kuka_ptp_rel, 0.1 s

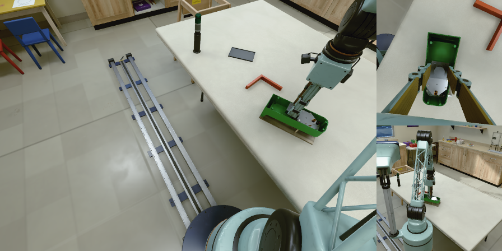R joints 22 23 132 0 26 -79, 523 -206 111, 0 0 -100, 84 -55 0, 49. Torso joints 7. Base. Head 2 57. Camera 50 213 663, 55 2 -84, 4 -100 0

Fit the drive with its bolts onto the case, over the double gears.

GRIP(39.5)
